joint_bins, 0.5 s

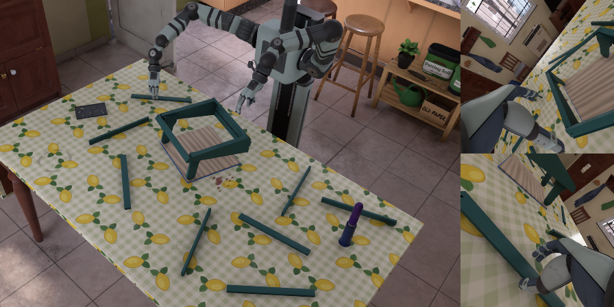R joints 121 71 30 84 24 -27 -105, 492 -438 30, 0 0 -100, 78 62 0, 44, tips 12 11 105, 20 67 106, 5 67 105, -8 34 56. L joints 158 20 34 103 41 -19 -13, 538 162 313, 0 0 -100, -100 0 0, 81, tips 13 11 103, 20 -89 104, 5 -89 105, -9 -34 56. Torso joints 656. Base. Camera 1761 1027 1449, -58 -44 -69, -65 76 7

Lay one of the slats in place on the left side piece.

113 124 129 122 114 126 131 72 129 142 126 128 122 127 128 121 126 128 128 126 128 128 128 128 128 128 128 255 128 128 128 128 128 128 128 128 128 128 128 128 128 128 128 128
